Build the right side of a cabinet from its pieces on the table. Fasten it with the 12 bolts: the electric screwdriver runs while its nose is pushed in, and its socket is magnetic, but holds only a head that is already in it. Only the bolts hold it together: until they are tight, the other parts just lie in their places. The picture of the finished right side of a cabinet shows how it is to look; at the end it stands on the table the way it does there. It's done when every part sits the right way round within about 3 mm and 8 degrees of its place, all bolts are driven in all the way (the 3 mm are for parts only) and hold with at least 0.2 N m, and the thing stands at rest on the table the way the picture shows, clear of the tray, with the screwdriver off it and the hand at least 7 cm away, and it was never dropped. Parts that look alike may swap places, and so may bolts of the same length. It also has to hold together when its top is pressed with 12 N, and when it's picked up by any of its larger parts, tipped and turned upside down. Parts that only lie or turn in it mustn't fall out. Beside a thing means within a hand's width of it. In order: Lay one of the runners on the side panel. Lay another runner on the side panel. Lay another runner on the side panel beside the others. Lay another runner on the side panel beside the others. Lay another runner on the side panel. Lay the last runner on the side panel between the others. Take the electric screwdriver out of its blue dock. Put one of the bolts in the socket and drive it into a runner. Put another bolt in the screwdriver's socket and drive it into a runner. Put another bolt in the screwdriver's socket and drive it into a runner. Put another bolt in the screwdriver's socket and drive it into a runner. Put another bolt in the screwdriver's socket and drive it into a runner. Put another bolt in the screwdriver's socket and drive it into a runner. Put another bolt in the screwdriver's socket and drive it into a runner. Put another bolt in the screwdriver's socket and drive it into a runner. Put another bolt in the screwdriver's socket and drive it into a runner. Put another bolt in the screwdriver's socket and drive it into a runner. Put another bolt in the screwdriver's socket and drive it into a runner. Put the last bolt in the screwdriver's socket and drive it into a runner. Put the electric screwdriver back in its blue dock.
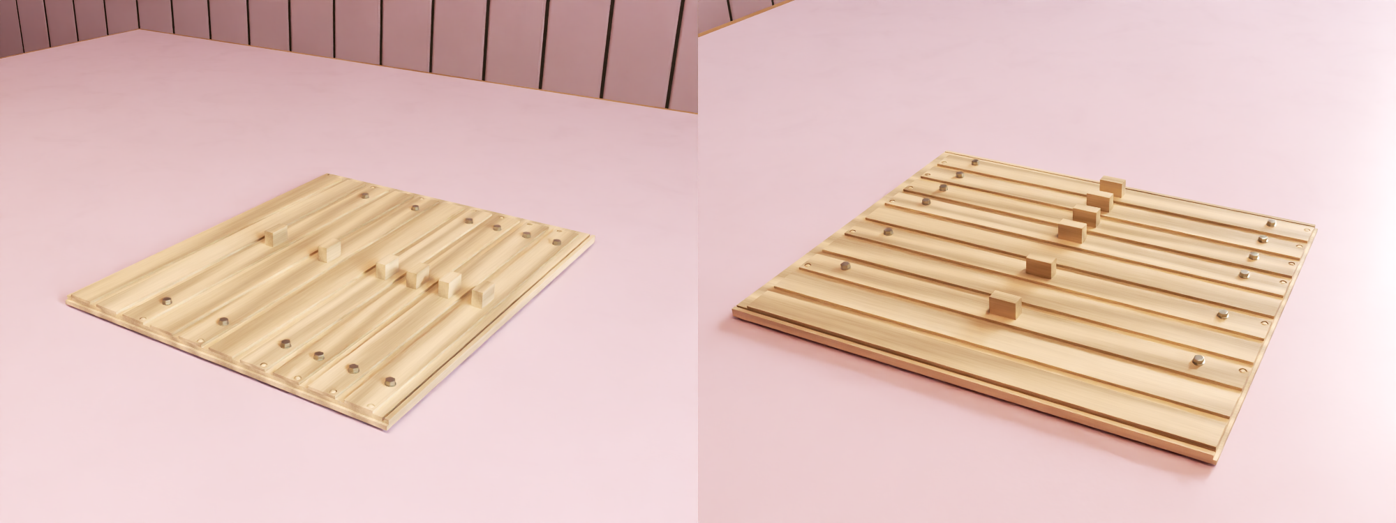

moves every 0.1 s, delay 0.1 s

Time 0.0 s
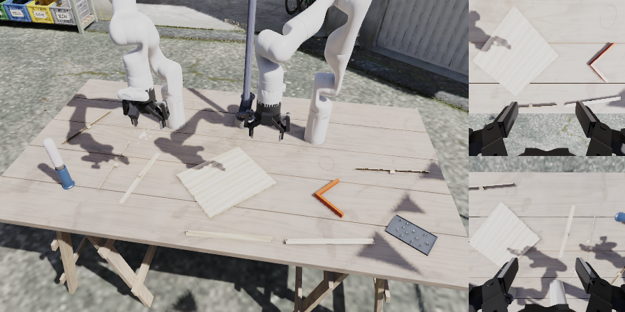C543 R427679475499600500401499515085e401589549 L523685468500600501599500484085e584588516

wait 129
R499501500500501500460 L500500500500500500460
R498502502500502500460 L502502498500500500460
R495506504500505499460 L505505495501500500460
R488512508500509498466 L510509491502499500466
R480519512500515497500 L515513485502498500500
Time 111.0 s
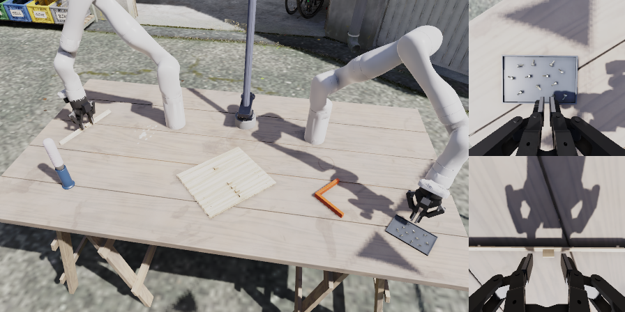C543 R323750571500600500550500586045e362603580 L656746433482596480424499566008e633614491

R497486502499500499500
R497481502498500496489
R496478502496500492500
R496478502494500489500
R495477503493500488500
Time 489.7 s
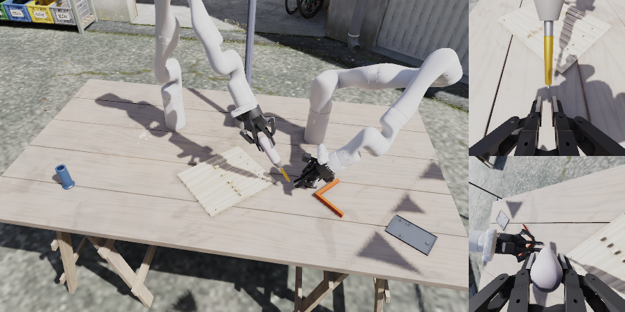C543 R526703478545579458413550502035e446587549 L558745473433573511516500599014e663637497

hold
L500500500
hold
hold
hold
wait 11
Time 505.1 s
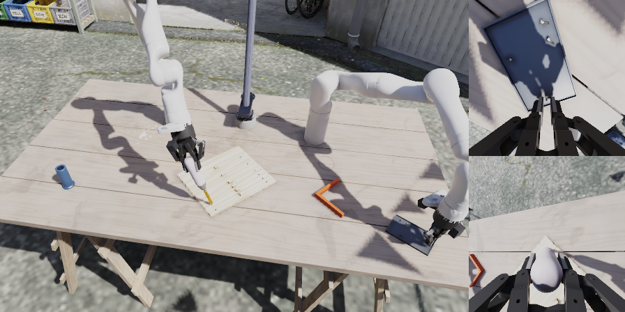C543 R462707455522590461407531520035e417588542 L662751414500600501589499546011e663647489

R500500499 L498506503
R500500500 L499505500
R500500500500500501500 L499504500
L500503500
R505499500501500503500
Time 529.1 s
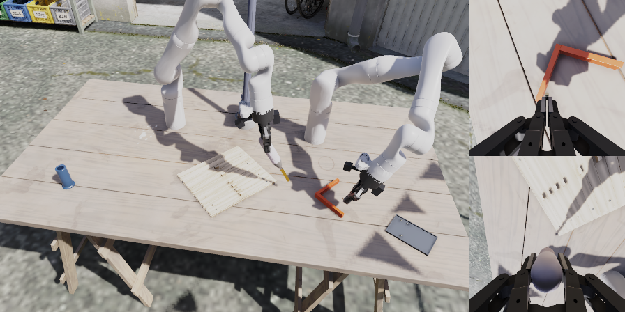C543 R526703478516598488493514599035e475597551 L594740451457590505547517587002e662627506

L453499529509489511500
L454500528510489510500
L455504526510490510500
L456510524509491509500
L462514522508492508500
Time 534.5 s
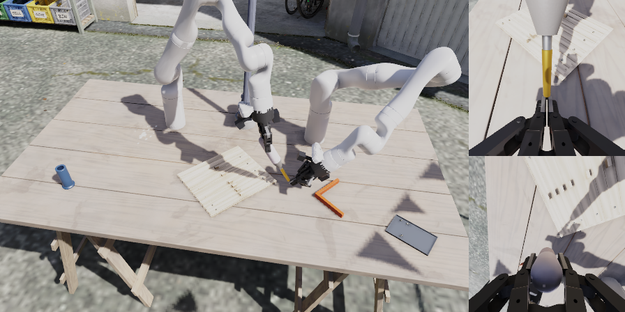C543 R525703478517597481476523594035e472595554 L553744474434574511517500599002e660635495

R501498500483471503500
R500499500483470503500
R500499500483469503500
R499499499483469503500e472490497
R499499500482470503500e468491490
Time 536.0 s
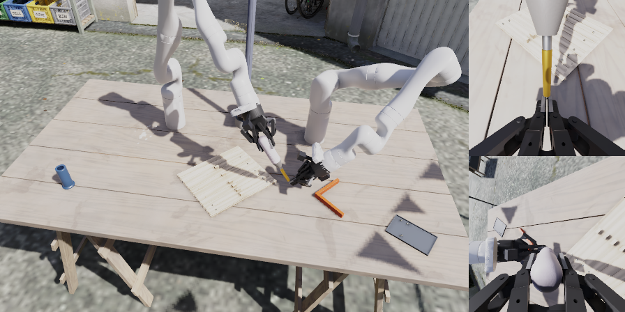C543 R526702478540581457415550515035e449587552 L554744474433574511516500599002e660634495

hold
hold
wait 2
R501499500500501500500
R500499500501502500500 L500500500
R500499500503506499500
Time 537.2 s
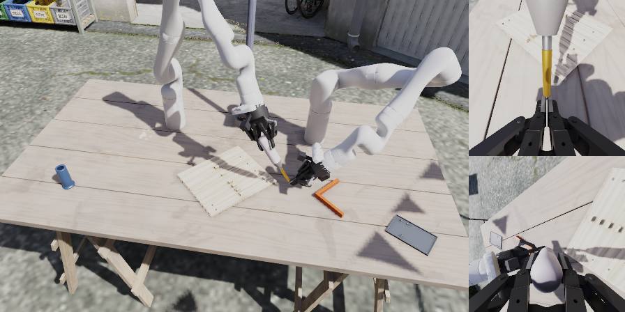C543 R526703477531587461425547546035e454588553 L554744474433574511516500599002e660635495

R500498500501503499500
hold
hold
R500498500 L500500500
L500500500
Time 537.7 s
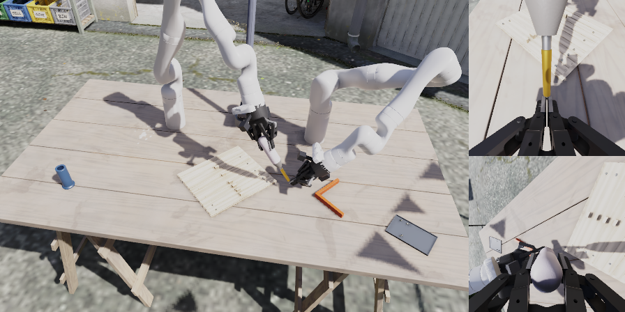C543 R526703477530587461426547549035e455588553 L554744474433574511516500599002e660635495

L499498501
R500498500498497500500
R501499500494491501500 L499498500
R501500500493489501500
R500500500496493500500
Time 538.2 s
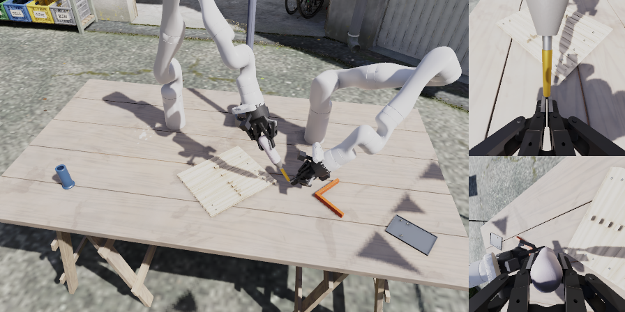C543 R526702477533585459421549538035e453588553 L554744474434574511516500599002e660634495

L498500501500500501514
L499500500500500501508
hold
hold
hold
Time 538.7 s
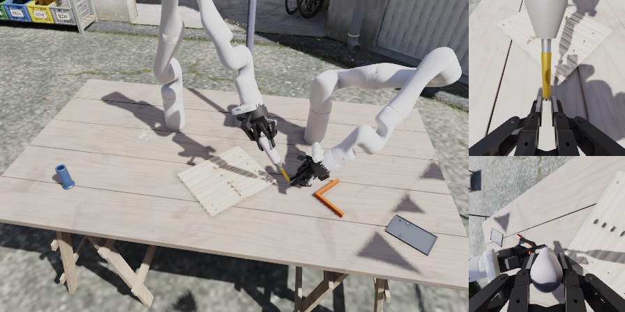C543 R526703478534585459421549536035e453588553 L553744474433573511516500599014e660635495

hold
L501500499
L503500499
L507501499
L512503498
L513503498
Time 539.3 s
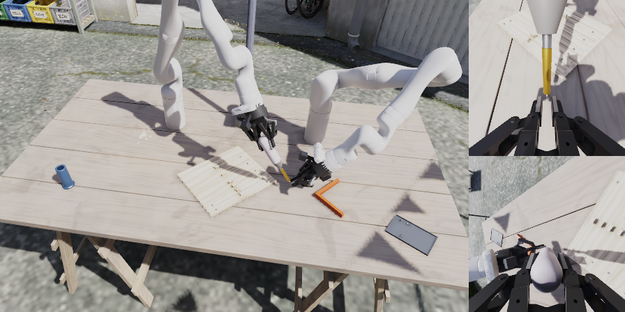C543 R526703477534585459421549536035e453588553 L556744473433573511516500599014e662636497

L510502498
L505501499
L503500499
L501500500
hold
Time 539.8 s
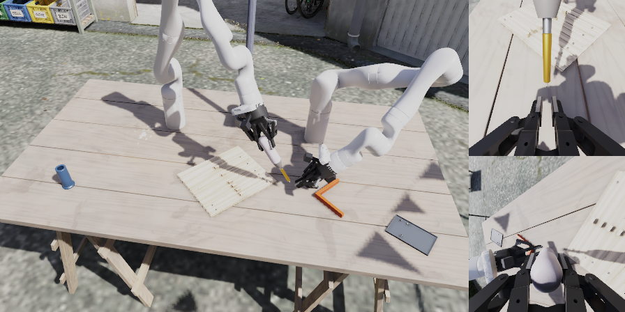C543 R526703477534585459421549536035e453588553 L559745473433573511516500599014e664637499

hold
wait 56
L501500500500500499504
R499498500 L502499499501500499500
R496497499 L506496498502498498500
R491496498500499500500 L514493495503495496500
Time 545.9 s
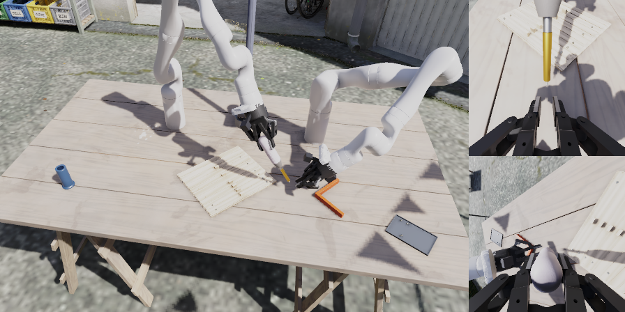C543 R526702477534585459421549536035e452587553 L560744472434574511515499599018e663635499

R483495496500499501500 L525491492505492494500
R472495493499498502500 L536490488508489491500
R463495490499498503500 L544491486510486489500
R454496487499497504500 L549494484510483487500
R450498486500496505500 L552498483510481487500
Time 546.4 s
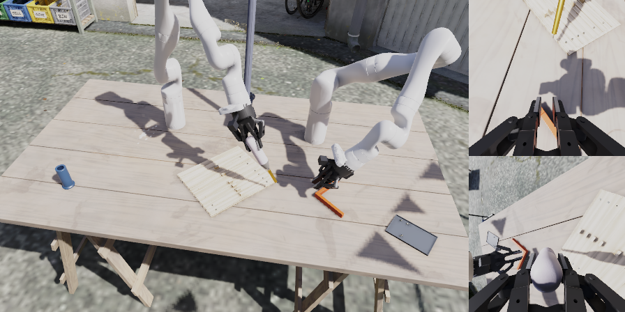C543 R510701473531586460417545532035e442585553 L580740466445583508491484598018e657621507

R448498484499496505500 L554500483509481487500
R448497484499497505500 L556502483509481486500
R447498485499497505500 L556503482508480486500
R447497484499497505500 L556504481507479486500
R448499485500496504500e484499500 L555505482506479486500
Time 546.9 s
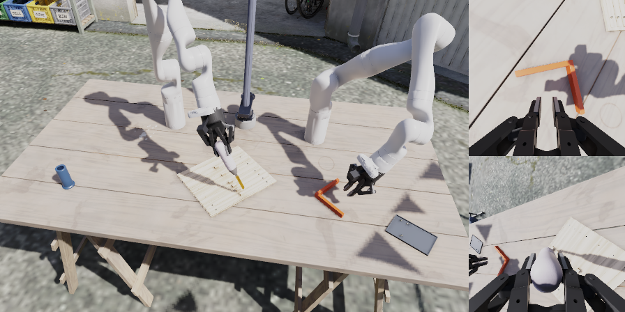C543 R482700465526588460411537526035e429584553 L609741457464593505452477585018e649612509

R451500484499497504500 L553504482505479487500
R453502486499497504500 L554505482504479487500
R461505489500498503500 L556506481503479486500
R478507494500498502500 L555506482502479487500
R486507496500499502500 L551507482501479488500
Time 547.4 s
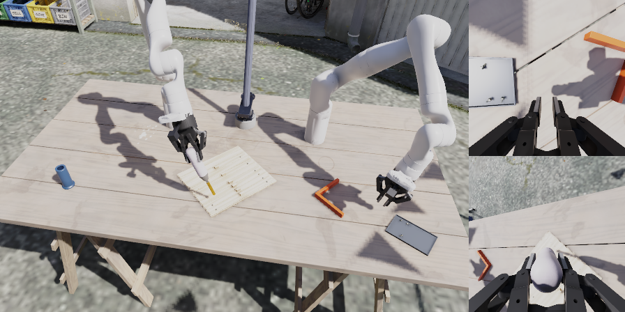C543 R462702459522589461408532521035e423585551 L637743447485599502420486558018e643611503

R493505498 L545509485500481489500
L536510487499485490500e496507487
R500500500 L526511491499490493500
L515510495500494496500
L506507497500497498500
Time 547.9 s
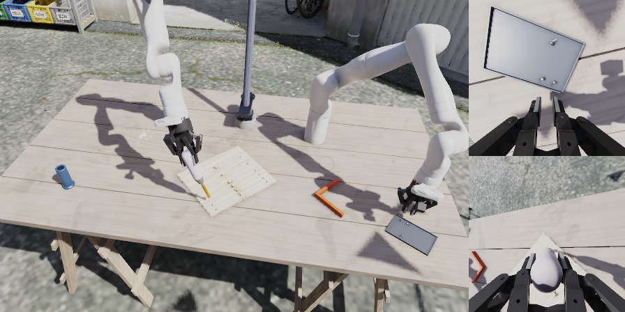C543 R460704459522590461407531521035e423585550 L655748442498600500407498536018e642615497

L502504499
hold
hold
hold
hold
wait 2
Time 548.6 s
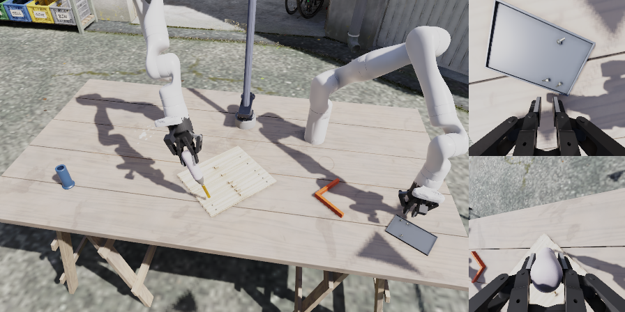C543 R460704459522590461407531521035e423585550 L655749441499600500406499535018e642615497

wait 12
R499502501 L499501498
R497505503 L498501495
R496507504 L496502489
R497506503 L496502484
R498505501 L494503482
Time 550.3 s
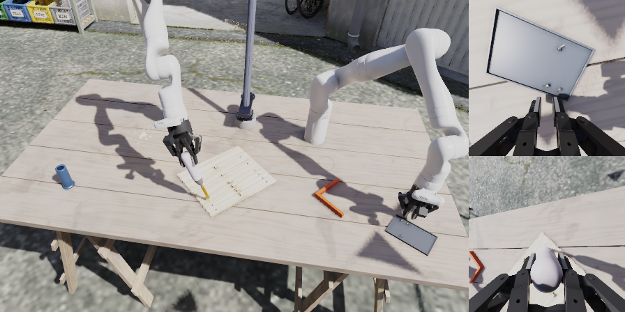C543 R459706460522590461407531521035e422585549 L654750437499600500406499535018e641617494

R499503500 L494504482
R500501499 L495505487
R500501499 L497506491
R500501499 L500506496
L500507499
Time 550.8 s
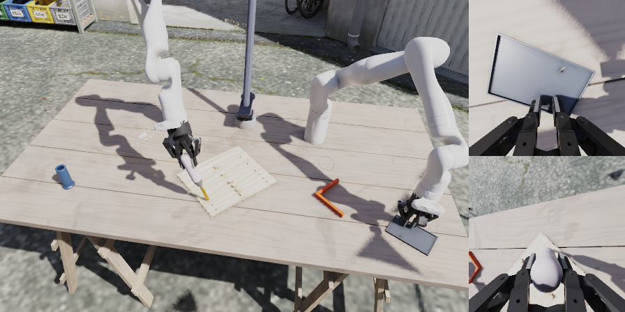C543 R458708459522590462407531521035e422586548 L652752431499600500406499535018e640621489

R500500500499500500500 L500505500
R501500501499500501500
R504498500500500504500
R508497499500500506500
R513497498501500509500 L500503501500500500500
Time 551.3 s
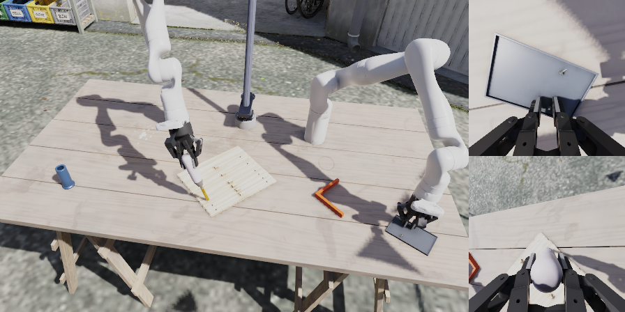C543 R460708459518591462406527520035e426586548 L652753431499600500406499535018e640621489

R517497498501500511500
R521498497501500513500
R521498498501501513500
R518498498501501512500
R515500498500500509500
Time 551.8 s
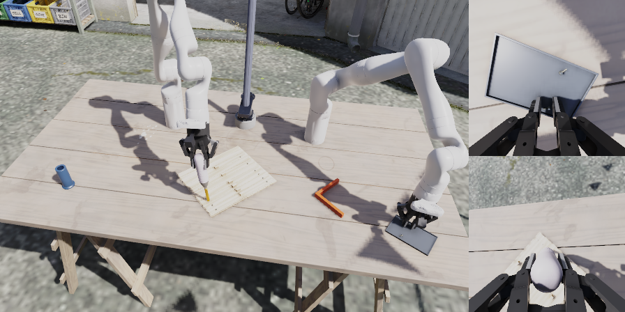C543 R471707458498593464403506522035e442588545 L652753431500600499406500535018e640621489

R509501499500499505500
R506501499500500503500
hold
R502502500
hold
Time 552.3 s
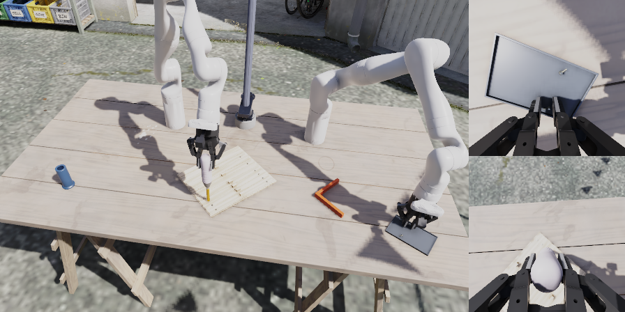C543 R473707458492593465402500522035e446589543 L652753431499600499406500535018e640621489

R500501500
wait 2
L500503501500500500491
R501504500 L500503501500500500491
R501506500 L500503501500500500491
R501507500 L500503501500500500495
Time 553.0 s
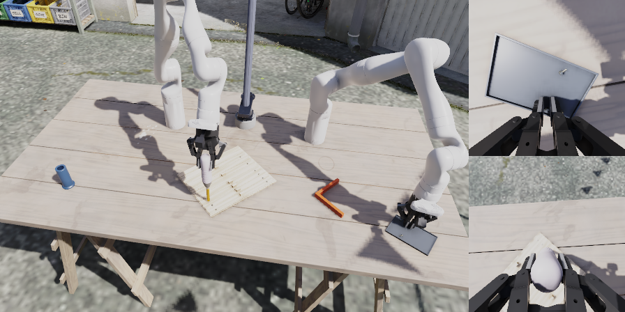C543 R473707458492593465402500522035e446590543 L652753431500600499406500535008e640621489

R501506500
R500506500
R500506500
L499498501
L500495501
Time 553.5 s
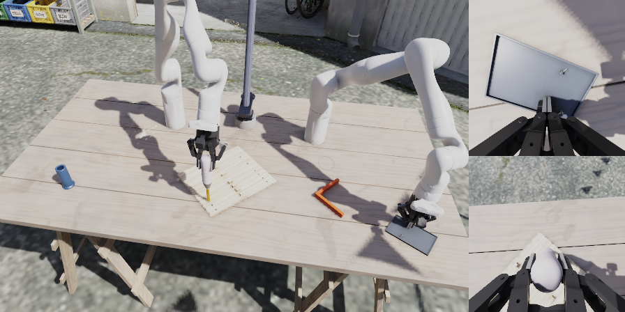C543 R473708458492593465402500522035e446590542 L652753431500600499406500535000e640621489

L500493499
R501506500 L501490498
R500499500 L499502501
hold
hold
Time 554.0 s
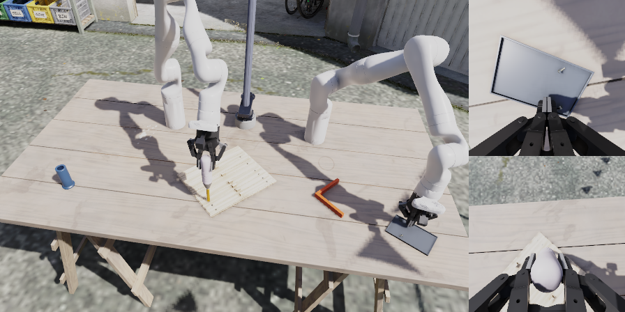C543 R473707458492593465402500522035e446589543 L652752431500600499406500535000e640620489

hold
R500501500500500500500
R500502500 L500501500
R500503500 L500497500
R500506500500499500500 L500487500
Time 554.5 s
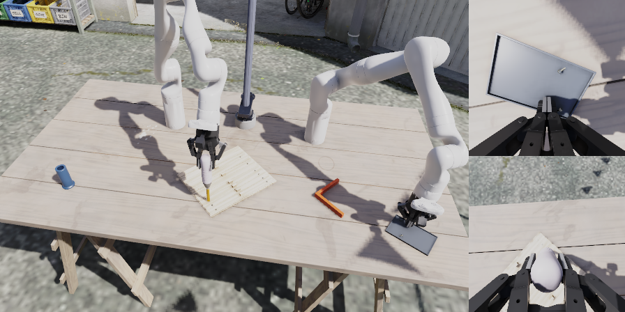C543 R473707458492593465402500522035e446589543 L652752431500600499406500535000e640620489

R500508500 L500480499501500500500
R500507500 L500485499
hold
R499506500
hold
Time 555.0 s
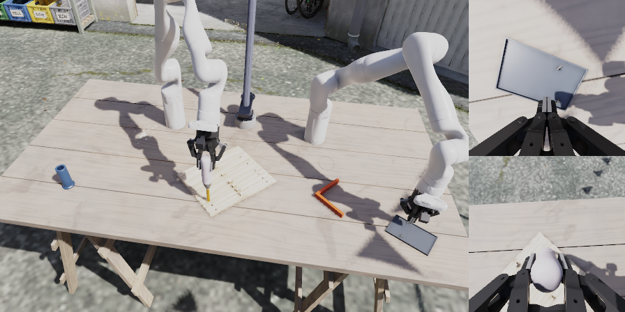C543 R474708457492593465402500521035e446590542 L652746431499600500406499535000e638617491

R499506500
R500506500499500500500
hold
hold
hold
